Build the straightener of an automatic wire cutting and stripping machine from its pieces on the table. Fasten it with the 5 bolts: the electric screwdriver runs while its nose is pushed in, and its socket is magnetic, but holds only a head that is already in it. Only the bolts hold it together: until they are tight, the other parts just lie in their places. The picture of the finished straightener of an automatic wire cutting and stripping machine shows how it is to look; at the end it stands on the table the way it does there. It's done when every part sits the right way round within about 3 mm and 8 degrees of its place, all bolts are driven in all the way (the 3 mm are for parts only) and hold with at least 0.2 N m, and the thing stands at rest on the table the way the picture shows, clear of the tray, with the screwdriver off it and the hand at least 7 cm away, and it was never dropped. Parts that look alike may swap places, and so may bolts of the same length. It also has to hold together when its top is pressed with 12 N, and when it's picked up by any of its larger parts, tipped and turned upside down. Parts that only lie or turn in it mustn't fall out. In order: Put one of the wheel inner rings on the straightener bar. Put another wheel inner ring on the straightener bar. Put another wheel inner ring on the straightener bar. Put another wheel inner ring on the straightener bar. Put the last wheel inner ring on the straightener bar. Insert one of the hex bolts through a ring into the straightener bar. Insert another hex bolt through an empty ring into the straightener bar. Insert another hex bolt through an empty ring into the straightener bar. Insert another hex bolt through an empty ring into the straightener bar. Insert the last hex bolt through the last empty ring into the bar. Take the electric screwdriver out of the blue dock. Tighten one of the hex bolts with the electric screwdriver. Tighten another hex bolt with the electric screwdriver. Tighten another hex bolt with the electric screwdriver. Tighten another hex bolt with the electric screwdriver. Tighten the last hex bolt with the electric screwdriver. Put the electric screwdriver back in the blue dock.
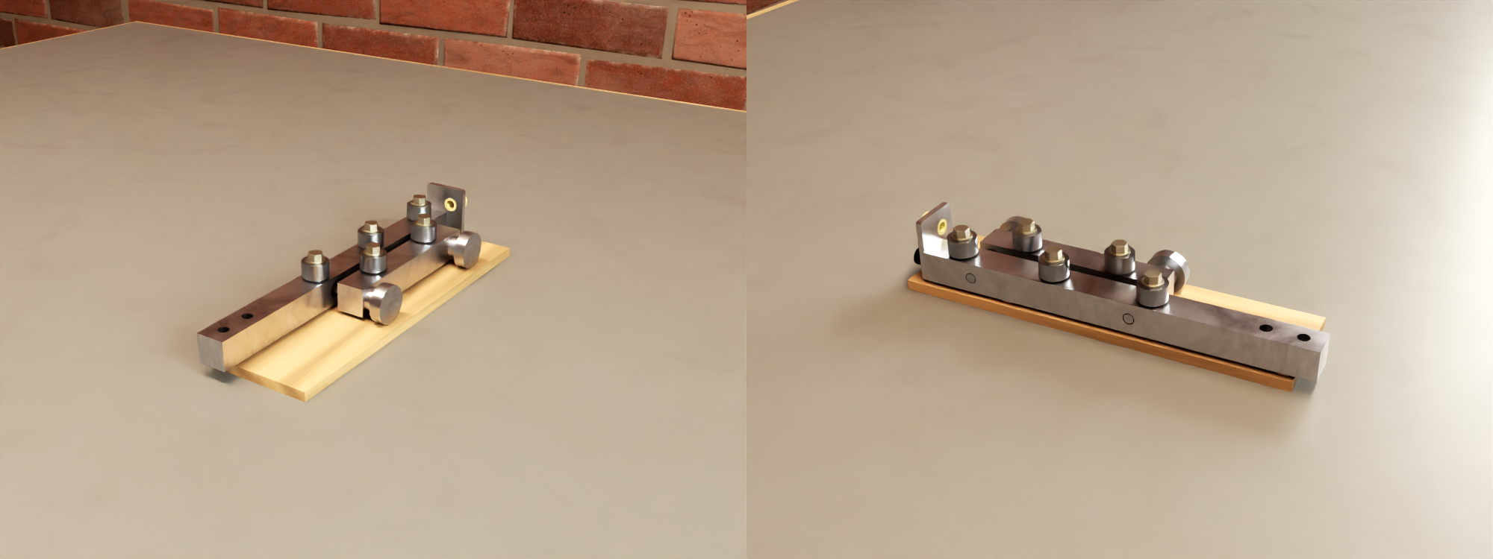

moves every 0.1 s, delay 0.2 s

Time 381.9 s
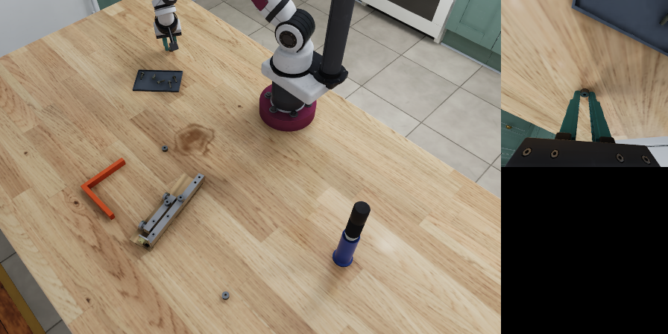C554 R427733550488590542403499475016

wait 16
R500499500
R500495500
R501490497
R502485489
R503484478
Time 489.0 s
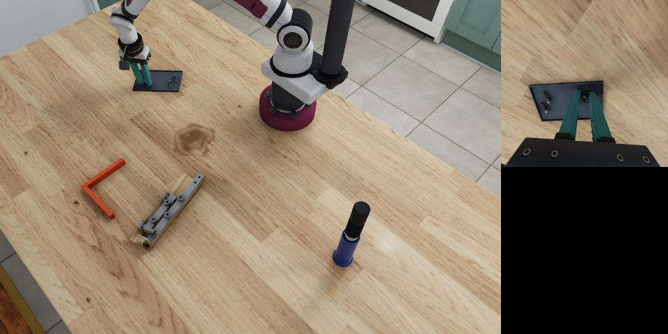C554 R412733504502599511402500519017

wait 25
R500499500
R500495500
R501490499499500500500
R502485491496498500500
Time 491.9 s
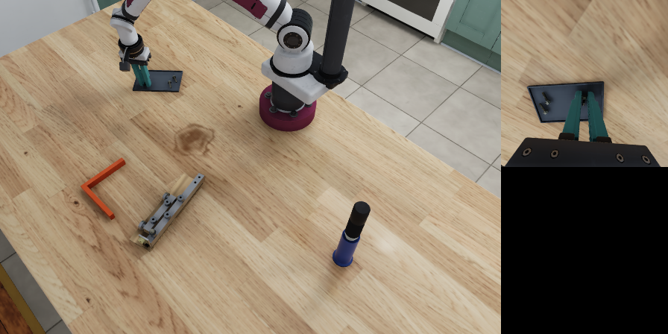C554 R412733504502599511402500519011

R503482481493497499500
R506481467489495497500
R510483455485494497500
R510487449484493497500
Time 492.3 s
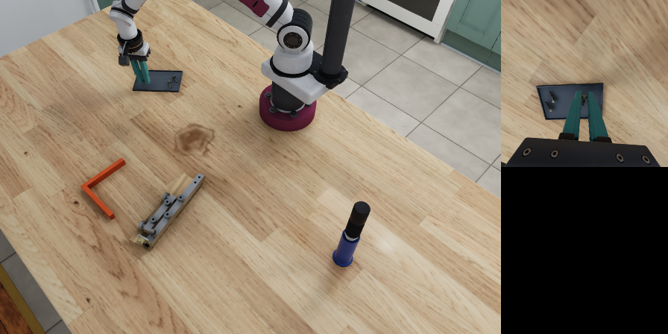C554 R413727500502600506401501517011

R509490448483492496500
R510491447482492496500
R509492447482493497500
R509493448482493497500
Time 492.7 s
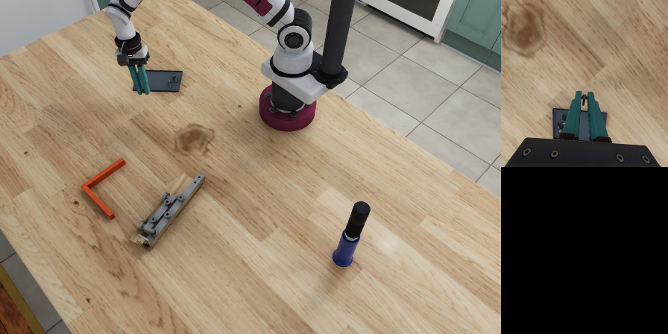C554 R417721479508599485401509505011

R509494449482492497500
R509494450482492497500
R509494450482493497500
R510494450483493497500
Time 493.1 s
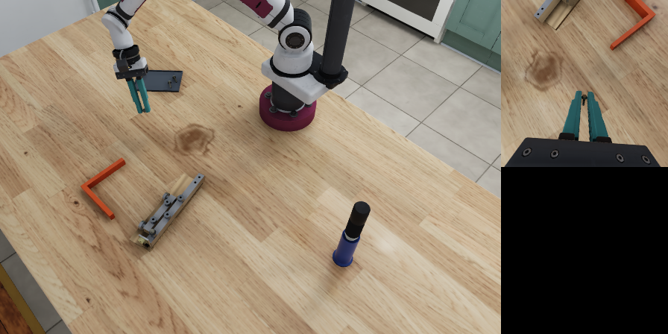C554 R422718457516591462401513491011

R510494451483493497500
R510495451482493497500
R509496450482493497500
R509497451483493497500
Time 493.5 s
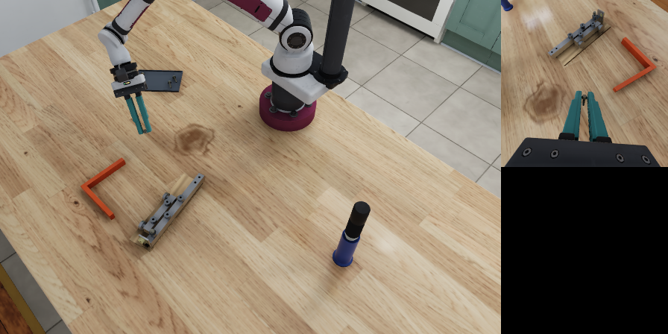C554 R427716435525579444404514476011

R510497451483493497500
R511497450482493497500
R511498449482493497500
R510500448483493497500
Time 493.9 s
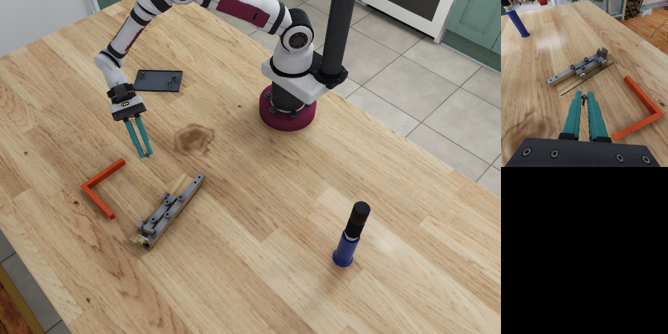C554 R431714413537561430408512462011

R509501448484494498500
R508501453485495498500
R506502459487496498500
R505504468490497498500
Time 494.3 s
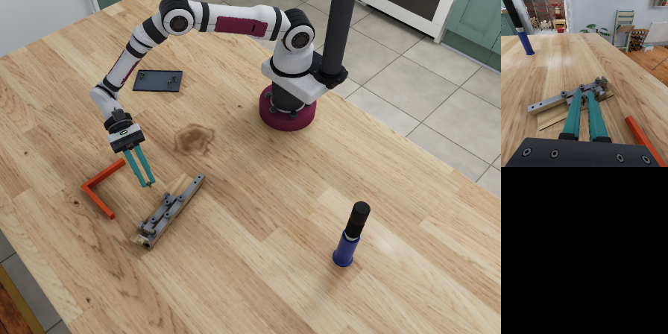C554 R436714394547544423413506451011

R504506478492498499500
R502507488
R501507496
R500506499
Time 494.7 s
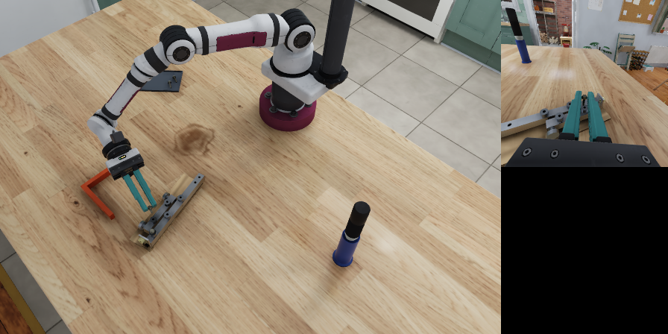C554 R439715378554529421417500444011

R500505499
hold
R500501500
hold
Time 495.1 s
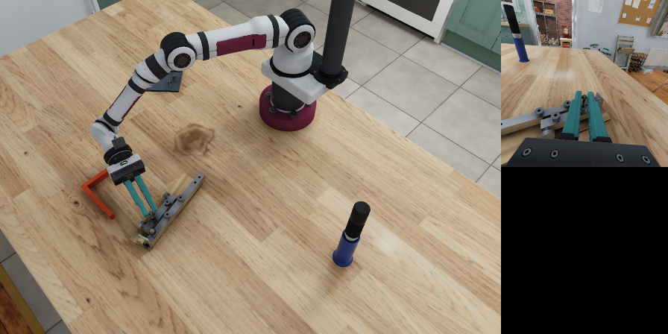C554 R439718376554527420417499444011

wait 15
R500501500
R500503500
hold
R500501500
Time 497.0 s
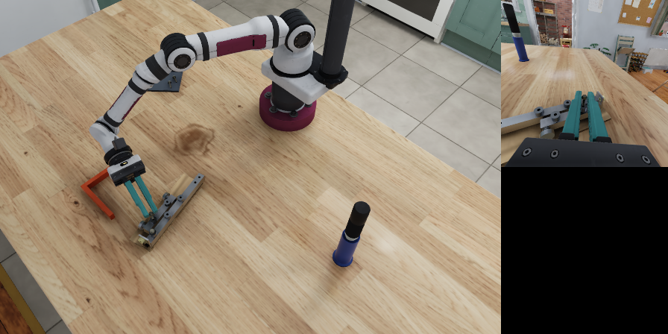C554 R439718376554527420417499444011

R500501500
hold
R500501500
hold
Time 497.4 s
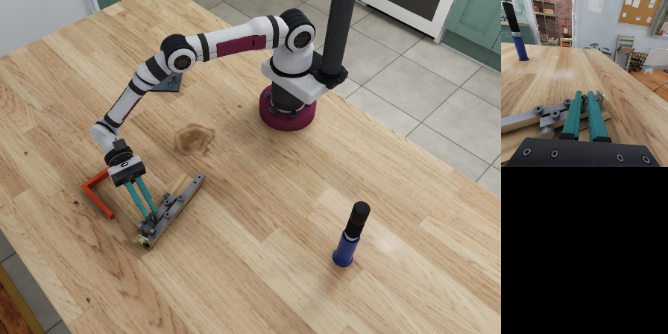C554 R439719376554527420417499444011

hold
R500500499
R501500499
R501501500
hold
R499501501
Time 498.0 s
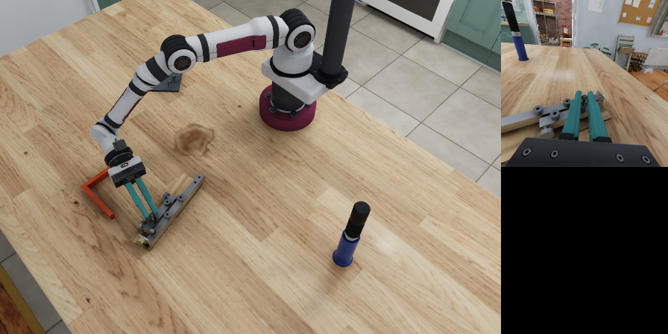C554 R439719375554527420417499444011

R499503500
R500504500
R500505500
R500505500
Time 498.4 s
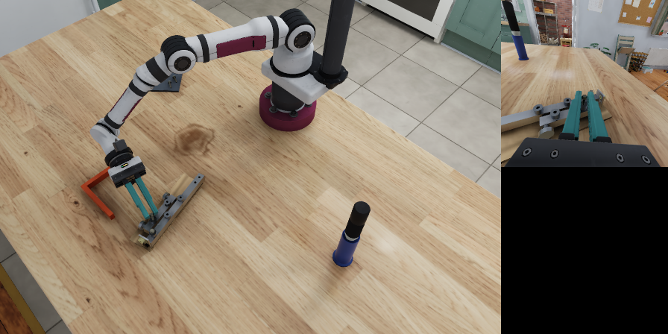C554 R439720376554527420417499444011

R500504500
hold
R500502500
hold
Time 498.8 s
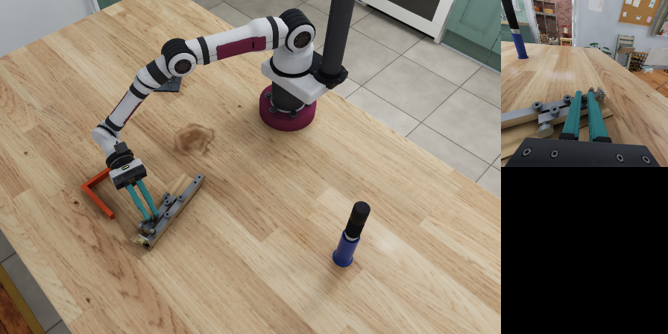C554 R439722375554527420417499444011

hold
hold
R500501500
hold
R500501500
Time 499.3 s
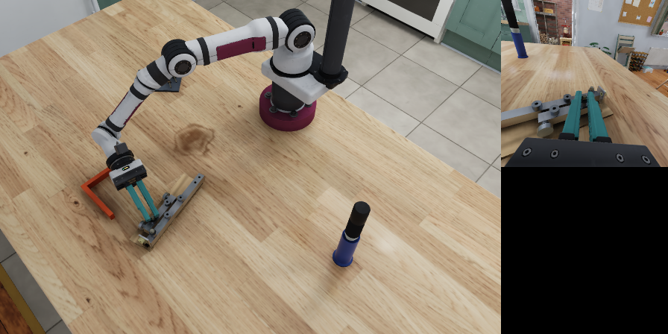C554 R439723375554527420417499444011

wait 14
R500501500500500500514
R500501500500500500506
hold
hold
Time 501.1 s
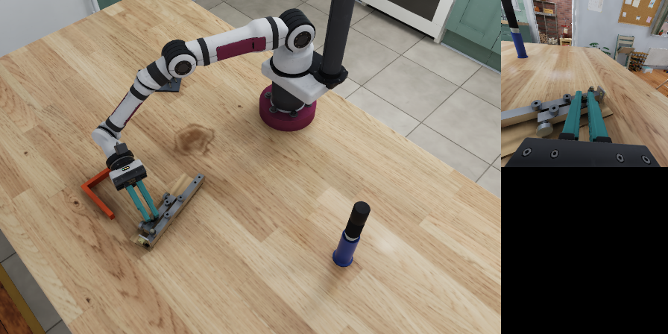C554 R439723375554526420417499444011

hold
hold
hold
hold
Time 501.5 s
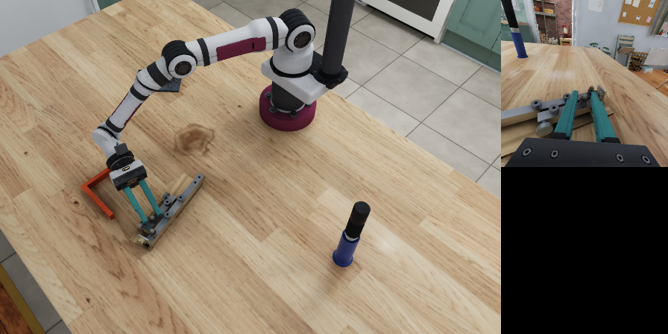C554 R439723375554527420417499444025

hold
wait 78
R500497500
R500493501
R500491504502498500500
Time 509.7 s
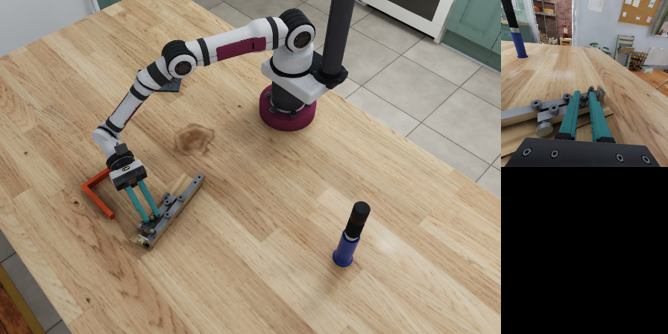C554 R439723375554527420417499444017

R499491509504495502500
R497493515506492504500
R496495522509489506500
R495496527510487507500
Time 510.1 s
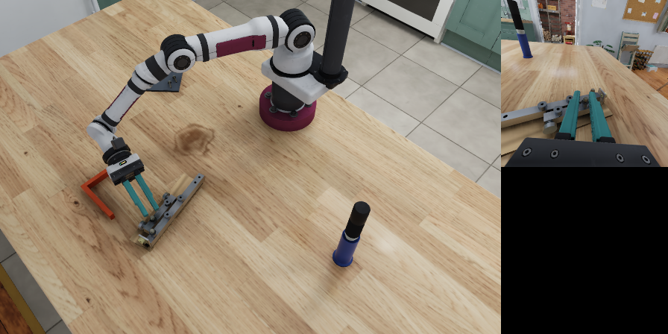C554 R439719378557531424420499440017

R495497529510487508500
R496498529510486508500
R495498529509486508500
R495499529509486509500
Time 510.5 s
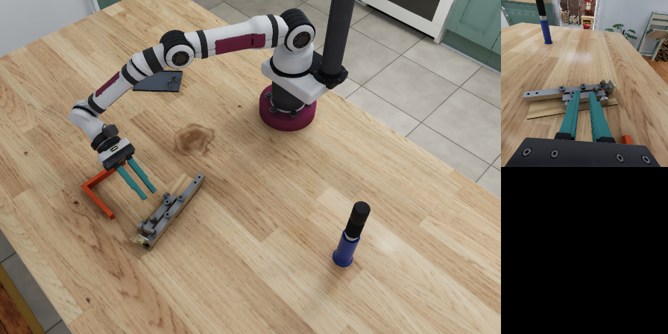C554 R436718390564548441432500427017

R495499529508485509500
R495499530507485509500
R495500530507485509500
R495501530507484510500
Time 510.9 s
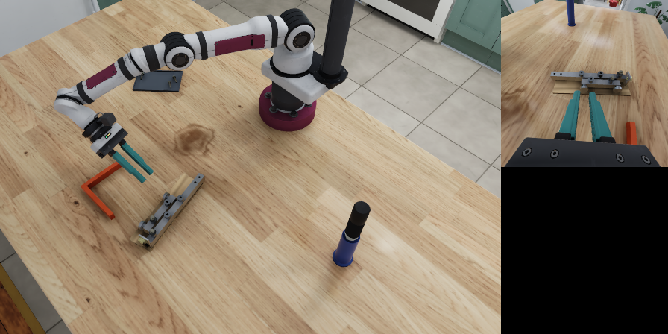C554 R433717403567563461449502414017

R496501529506484510500
R497500529505484510500
R496500530505484510500
R495501530505484510500
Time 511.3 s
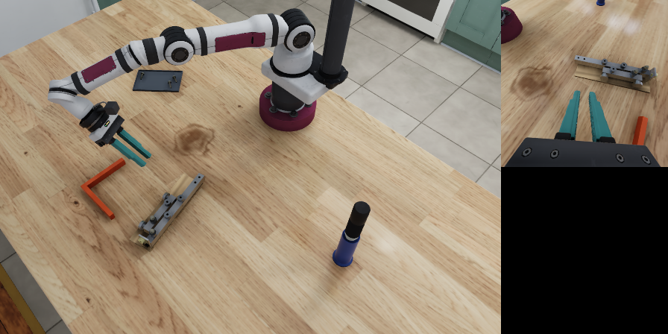C554 R430717416563576482469504405017

R494502529504484510500
R494501529503484510500
R495500530502483510500
R495500530502483510500
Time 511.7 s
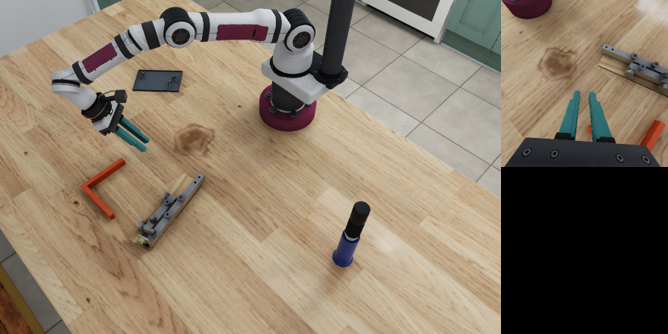C554 R427718429553585500491506401017

R495500530501483509500
R495500530501483509500
R494501530501483509500
R494501531500483509500
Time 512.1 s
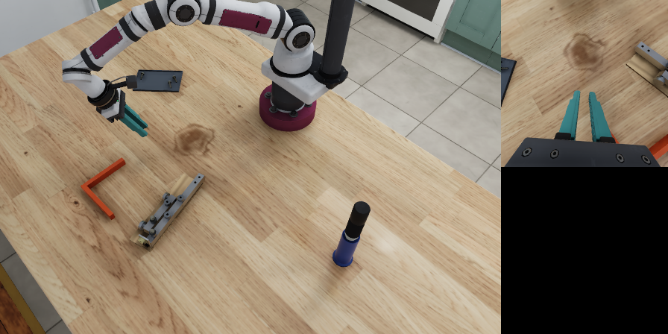C554 R425718442538592512515507401017

R494501531499483508500
R494500531499483508500
R493500532499483507500
R493500532499482507500
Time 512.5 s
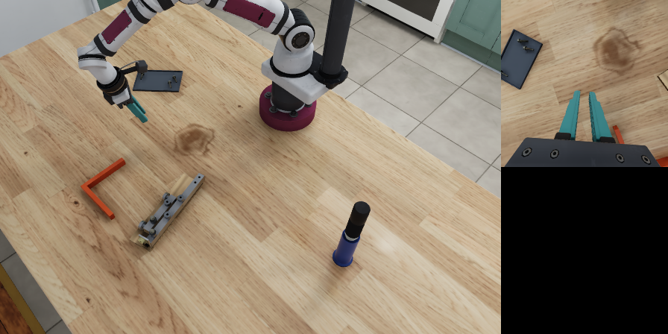C554 R422718456522596519538509408017

R493500533499482507500
R493501533498483506500
R494501533498483505500
R493501534499482505500
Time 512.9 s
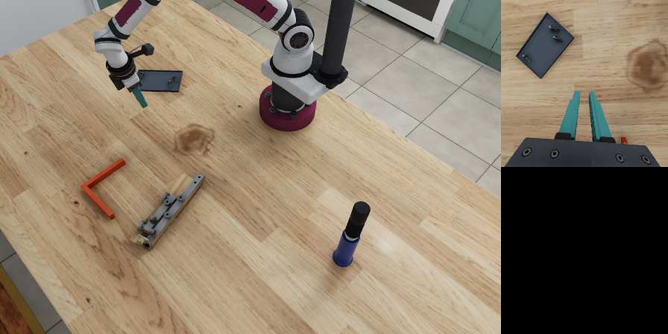C554 R418718470507598520560512421017

R493502534499482505500
R493503534498482504500
R493504535498482504500
R493504536499482503500
